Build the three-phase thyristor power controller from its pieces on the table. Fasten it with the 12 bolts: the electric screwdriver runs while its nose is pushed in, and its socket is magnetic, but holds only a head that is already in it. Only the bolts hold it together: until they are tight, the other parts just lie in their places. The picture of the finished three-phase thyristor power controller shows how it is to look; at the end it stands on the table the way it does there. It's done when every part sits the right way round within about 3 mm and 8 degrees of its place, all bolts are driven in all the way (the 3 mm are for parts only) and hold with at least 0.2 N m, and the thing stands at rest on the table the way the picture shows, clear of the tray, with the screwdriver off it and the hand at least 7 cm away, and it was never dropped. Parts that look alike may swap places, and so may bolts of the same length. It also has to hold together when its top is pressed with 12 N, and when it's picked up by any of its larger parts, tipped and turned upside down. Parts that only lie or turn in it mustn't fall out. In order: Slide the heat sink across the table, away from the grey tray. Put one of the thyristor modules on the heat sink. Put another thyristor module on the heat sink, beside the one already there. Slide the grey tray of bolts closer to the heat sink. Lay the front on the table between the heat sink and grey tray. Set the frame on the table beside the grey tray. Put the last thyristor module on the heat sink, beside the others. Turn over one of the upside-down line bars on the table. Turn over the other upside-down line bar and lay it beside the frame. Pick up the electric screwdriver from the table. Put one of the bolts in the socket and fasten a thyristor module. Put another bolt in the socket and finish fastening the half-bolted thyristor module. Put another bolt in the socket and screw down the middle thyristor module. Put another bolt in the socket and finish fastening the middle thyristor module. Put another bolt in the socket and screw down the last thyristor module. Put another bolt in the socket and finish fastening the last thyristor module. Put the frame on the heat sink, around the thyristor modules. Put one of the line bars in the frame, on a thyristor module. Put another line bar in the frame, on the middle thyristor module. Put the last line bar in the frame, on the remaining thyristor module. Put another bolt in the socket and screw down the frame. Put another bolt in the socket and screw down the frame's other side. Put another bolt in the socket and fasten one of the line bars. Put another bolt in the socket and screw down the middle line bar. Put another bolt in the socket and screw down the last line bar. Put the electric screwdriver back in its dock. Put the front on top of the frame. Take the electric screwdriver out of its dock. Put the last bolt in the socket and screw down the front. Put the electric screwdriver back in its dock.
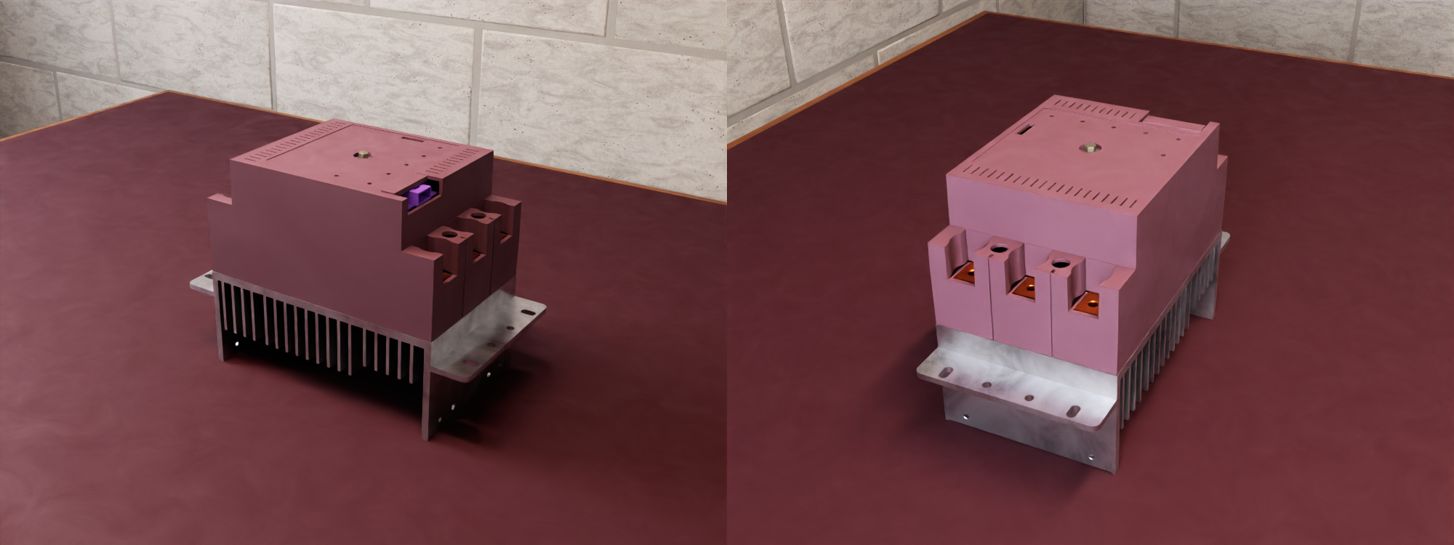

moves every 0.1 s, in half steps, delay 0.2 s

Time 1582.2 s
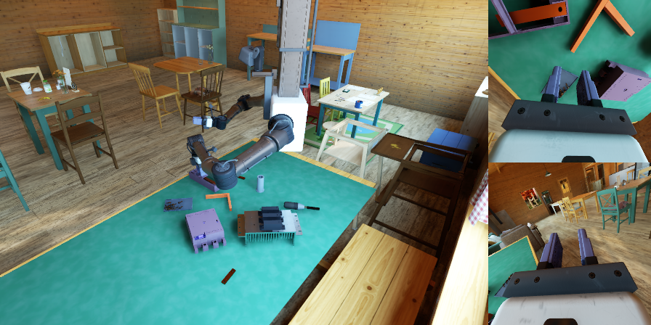C532 R418689679404483479476517596030e503688760 L444719569514599491555484418030e479677505

L494492407492432504500
L496494408492432504500
L499496408491430505500
L503498409491430505500
L508498408491432505500
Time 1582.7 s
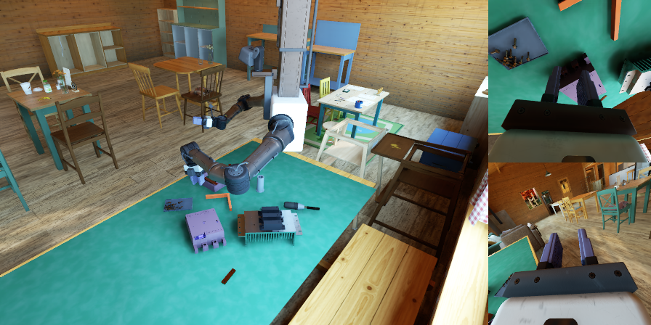C532 R418689679404483479476517596030e503688760 L442717544516598492593482469030e492673492

L511500408492432504500
L513502407493432505500
L514504408492432506500
L518504409492432506500
L521506409493430505500
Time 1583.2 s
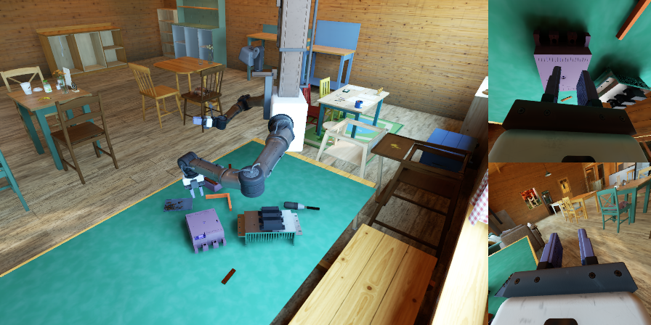C532 R418689679404483479476517596030e503688760 L444717519516599496594486531030e507669482

L526506410493430505500
L530508413493432505500
L533510416493432505500
L538512417493432505500
L543514416493430505500
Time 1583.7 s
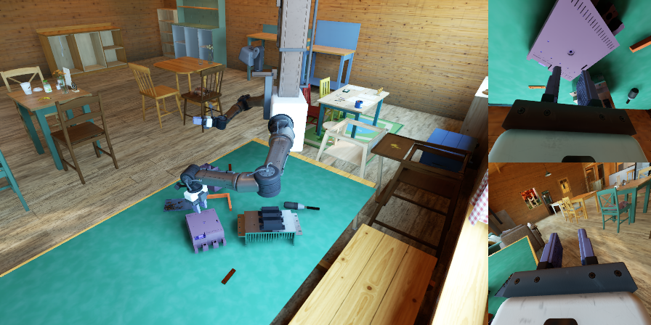C532 R418689679404483479476517596030e503688760 L450719498513599498562493578030e522664476

L549518419493430505500
L551518420495430506500
L552520421495432506500
L554524423496432505500
L557530425496432505500
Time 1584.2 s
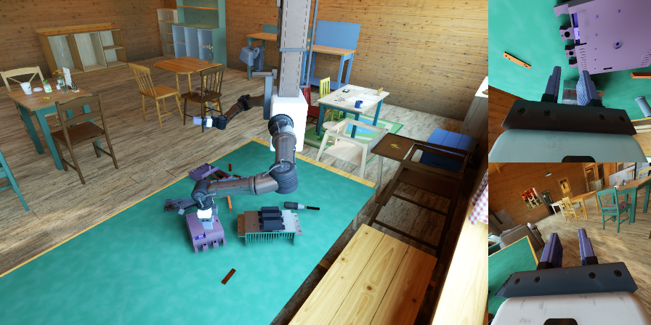C532 R418689679404483479476517596030e503688760 L462723476509600500503499600030e537658473

L561536426496430505500e543484499
L564542429496432507500
L565546434496434507500
L563548440498438506500
L551542451497450503500
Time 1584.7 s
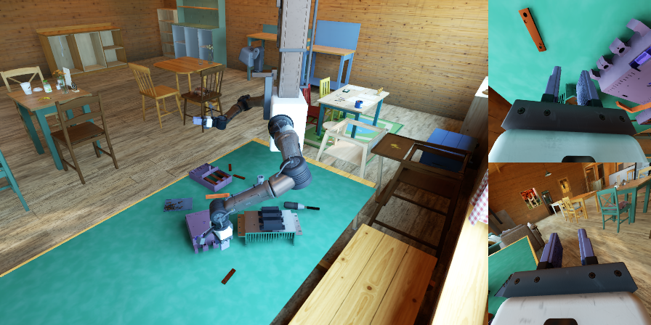C532 R418689679404483479476517596030e503689760 L479733454503600501439501579030e548652473

L535528464497464503500
L518514481499482502500
hold
hold
L499500502
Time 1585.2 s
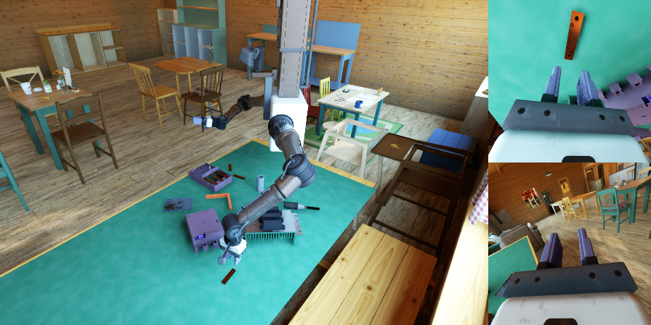C532 R418689679404483479476517596030e503689760 L489741445500600500416500554030e552650473

hold
hold
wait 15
L502510501
L502524501
L502542501
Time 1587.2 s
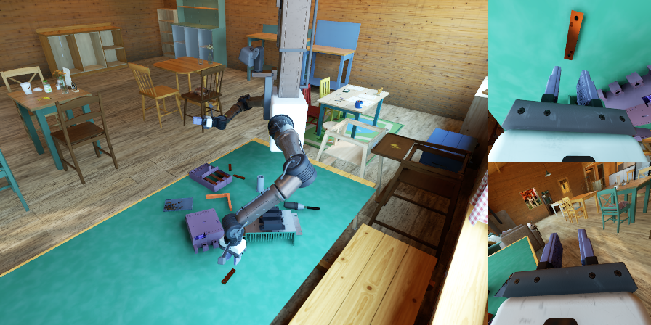C532 R418689679404482479476517596030e503689760 L489741445500600500416500554030e552650473

L506552499
L506550499
L502538501
L500530500
L500524500
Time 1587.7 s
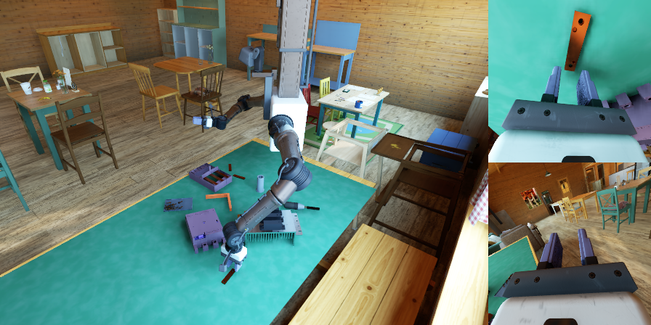C532 R418689679404483479476517596030e503689760 L490752445500600500416500554030e548654473

L500516500
hold
hold
L501500498500500500470
hold
L500500500
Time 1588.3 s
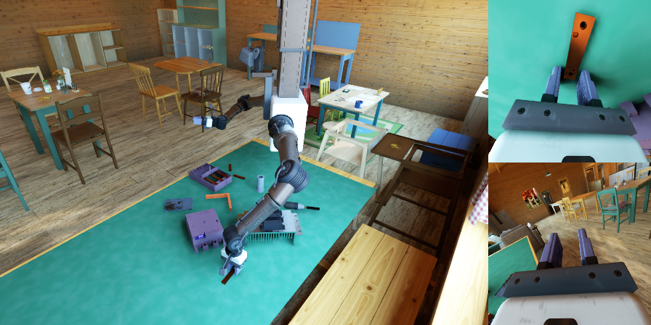C532 R418689679404482479476517596030e503689760 L490756445500600500416500554030e545656473

hold
hold
hold
hold
hold
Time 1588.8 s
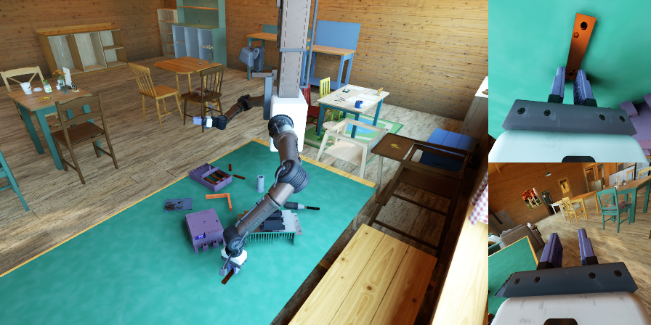C532 R418689679404482479476517596030e503689760 L490756445500600500416500554018e545656473

L500492500
L500468500
L500440500
L500416500
L500418500e541472503
L500448500
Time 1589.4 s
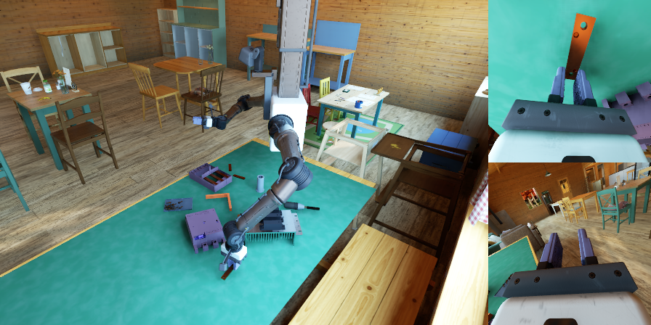C532 R418689679404482479476517596030e503689760 L490748445500600500416500554018e548653473

hold
hold
hold
L501500498
hold
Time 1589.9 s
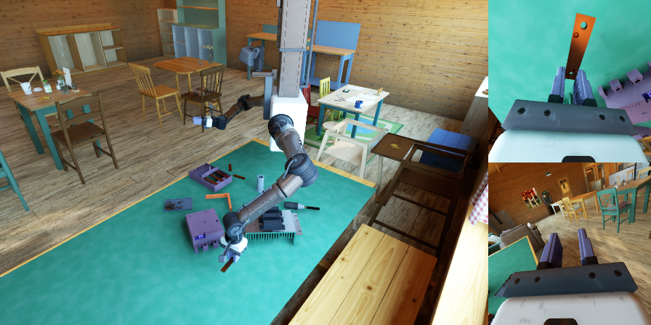C532 R418689679404482479476517596030e503689760 L490739446500600500416500554018e554650474

hold
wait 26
R500500500500500500504
R495498491505500504500 L482496500498506509500
R489496478511500509500 L455494501495514522500
R484494460518498515500 L424490504489520538500
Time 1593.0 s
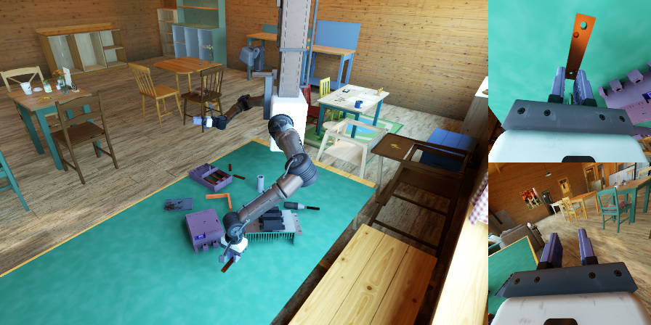C532 R418689679404482479476517596030e503688760 L490739445500600500416500554018e554650474

R478492448525498523500 L401488509486526551500
R478490442528496526500 L392480514484528557500
R480488439528496526500e458508463 L392468514483528558500
R483488439528498529500 L395456514480526559500
R487490437528498529500 L400448511480520559500
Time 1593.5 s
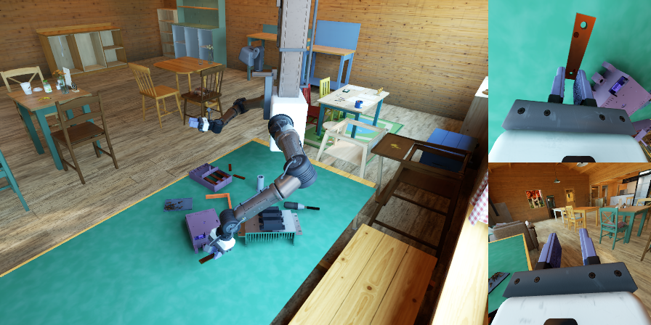C532 R413687667409471472473493596034e495692753 L467735447461592494434477572018e552651473

R491490435527496527500 L412434503482512563500
R493490437527496527500 L421420492484502567500
R495490437527496530500e464498462 L435410485484496570500
R497488438527496530500 L447404485485496568500
R501488436527498530500 L465400486485494568500
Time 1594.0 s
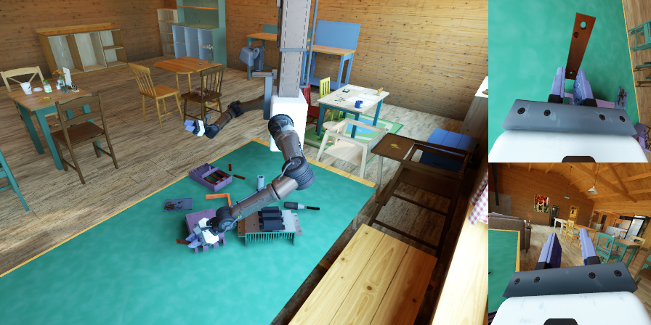C532 R410684651419457461477463590034e485694742 L444719448418555487461461583018e551653473

R504490436524498530500 L478396489487494569500
R505492434526496532500 L491396492485496568500
R505492434526496532500e469488462 L498396499482498566500
R507492438524496533500 L492418522473504551500
R510494441523496532500 L479448553460512529500
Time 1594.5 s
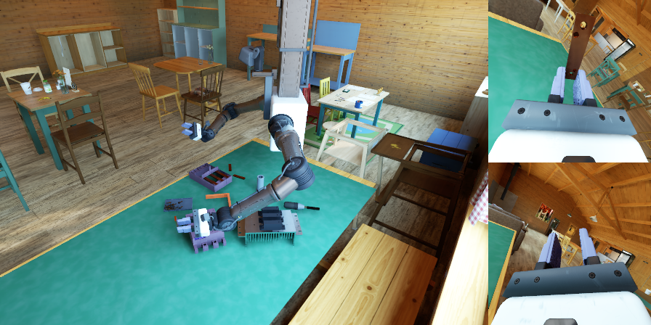C532 R410681634434446447489437577034e477694732 L437692445402496480484456588018e551653473

R513496441523496532500 L466474581449518515500
R513496441523496532500 L462488596441520506500
R514498442522496533500e473478464 L464492603438520503500
R516498443522496533500 L470488602435520506500
R518500444523496535500 L475488602435520509500
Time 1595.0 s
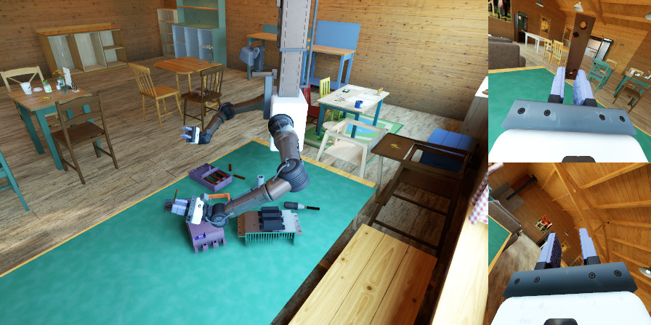C532 R413680618453442433508422562034e470691722 L430682463404471501503494600018e546655473

R519502446520494535500 L481488601434520513500
R519504448520494535500 L485492599436518517500
R521506450520494535500 L486492598438518521500
R521506453520494535500 L490494596440518523500
R521508453517494535500 L496494596440516525500
